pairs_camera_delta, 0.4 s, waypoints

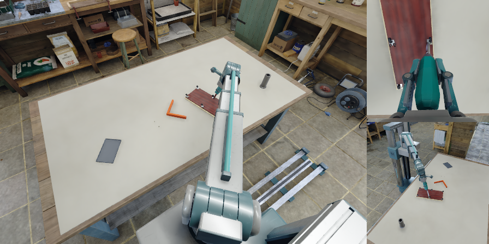R 225 -201 1114, -8 27 96, 68 -68 25, 28. Base. Camera 902, 0 -61 -79

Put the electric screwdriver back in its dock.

position x=+1 y=+0 z=-3 rotation rx=+0.9 ry=+0.0 rz=-0.1 grip=-28
